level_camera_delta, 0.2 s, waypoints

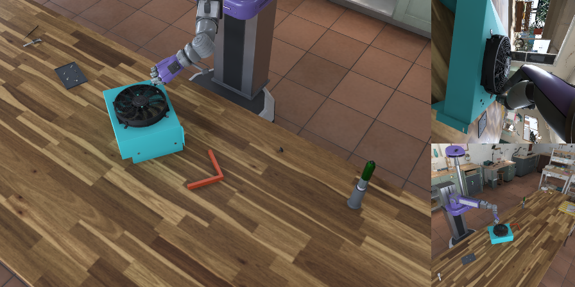R -221 1158 1254, -65 65 39, -52 0 -86, 0, tips 16 42 123, 17 57 121, 7 35 78, -8 29 68, -17 31 60. Base. Camera 1344, 0 77 63, 100 0 0

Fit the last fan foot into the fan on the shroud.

R500500500t499509496i501495499m500499498r500500499l500500502
